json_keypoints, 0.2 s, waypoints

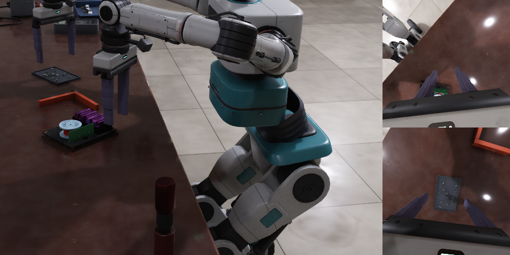R 594 -389 77, -1 0 -100, 82 57 -1, 118. L 457 267 137, 1 -1 -100, 58 82 0, 58. Base. Camera 589 1675 758, -20 -88 -42, -98 21 4
{"right": {"points": [594.5, -389.2, 197.3, 536.8, -428.1, 77.7, 650.3, -350.1, 76.8]}, "left": {"points": [456.2, 267.8, 257.0, 479.8, 298.7, 137.1, 435.0, 235.5, 137.0]}, "base": [0.0, 0.0, 0.000]}

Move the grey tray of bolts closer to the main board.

{"right": {"points": [595.9, -389.3, 182.2, 539.7, -429.5, 62.4, 652.4, -350.2, 62.1]}, "left": {"points": [448.4, 314.8, 265.5, 467.1, 348.7, 145.5, 429.4, 280.9, 145.5]}}
